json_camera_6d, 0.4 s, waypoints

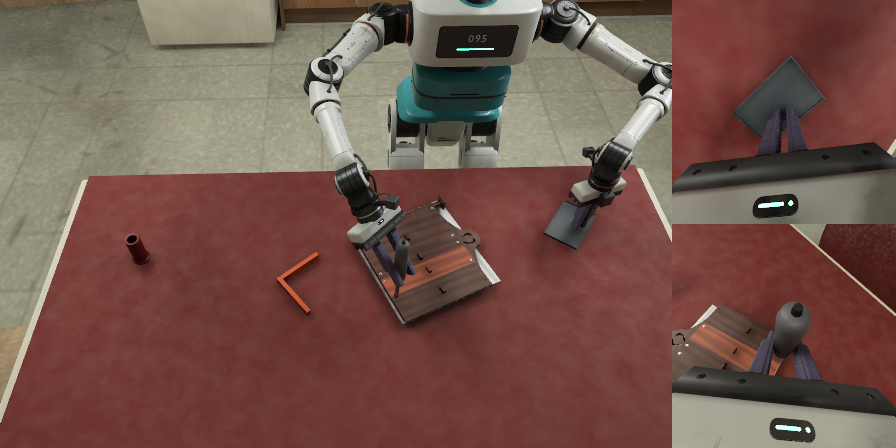R 157 119 1266, 47 82 32, -70 57 -43, 31. L 673 -2 1519, 2 61 79, 94 -28 20, 10. Base. Camera 1235, -2 -61 -79
{"right": {"position": [0.157, 0.119, 1.266], "rotation": [0.533, 0.022, -0.846, -0.701, 0.572, -0.427], "gripper": 0.031}, "left": {"position": [0.673, -0.002, 1.519], "rotation": [-0.347, -0.737, 0.580, 0.938, -0.285, 0.199], "gripper": 0.010}, "base": [0.000, 0.000, 0.000]}

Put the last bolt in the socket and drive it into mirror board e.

{"right": {"position": [0.157, 0.119, 1.267], "rotation": [0.533, 0.021, -0.846, -0.700, 0.572, -0.427], "gripper": 0.000}, "left": {"position": [0.673, 0.002, 1.524], "rotation": [-0.347, -0.737, 0.579, 0.938, -0.284, 0.200], "gripper": 0.010}, "base": [0.000, 0.000, 0.000]}
